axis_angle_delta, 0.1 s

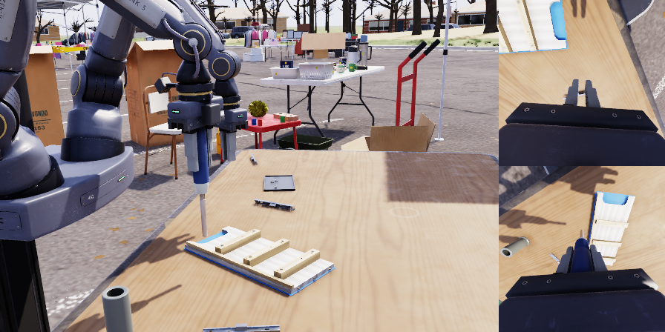R 444 -118 993, 0 0 -100, 35 94 0, 30. L 422 171 932, -1 0 -100, -76 64 0, 12. Base. Camera 738 -965 1231, -22 94 -27, 98 22 -4

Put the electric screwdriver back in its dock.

right position: -0.9 -4.9 1.7; rotation: 0.00 0.02 -1.00 3.5; gripper: 0.0
left position: 0.0 0.0 0.0
base: 0.0 0.0 0.0
